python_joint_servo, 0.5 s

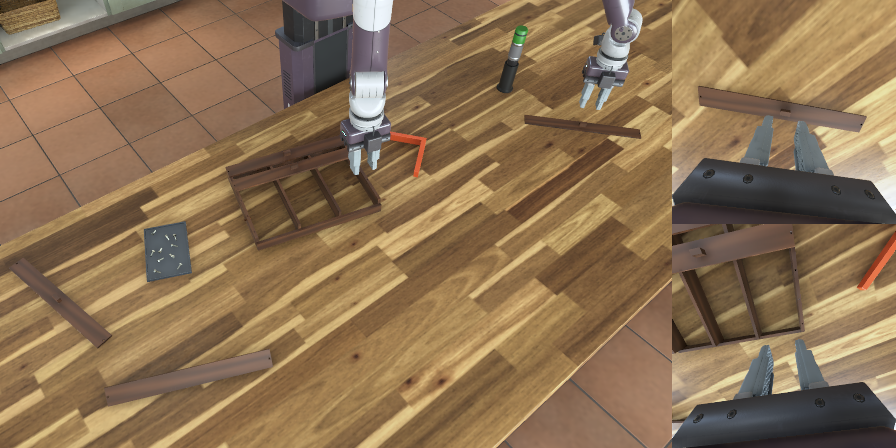R joints 15 46 30 102 21 1 -21, 368 -271 152, 0 1 -100, 26 97 1, 32. L joints 26 87 1 59 0 34 -75, 509 407 83, 0 0 -100, 76 65 0, 31. Torso joints 870. Base. Camera 1017 -872 1022, -49 40 -77, 62 78 1
right.servo_j([0.267, 0.808, 0.526, 1.788, 0.358, 0.022, -0.364])
right.gripper.move(0.032)
left.servo_j([0.450, 1.514, 0.014, 1.027, -0.003, 0.587, -1.307])
left.gripper.move(0.031)
torso.move(0.870)
base.move(0.000, 0.000, 0.000)

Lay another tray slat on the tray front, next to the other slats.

right.servo_j([0.267, 0.809, 0.524, 1.789, 0.358, 0.021, -0.364])
left.servo_j([0.452, 1.733, -0.031, 0.802, -0.003, 0.636, -1.309])
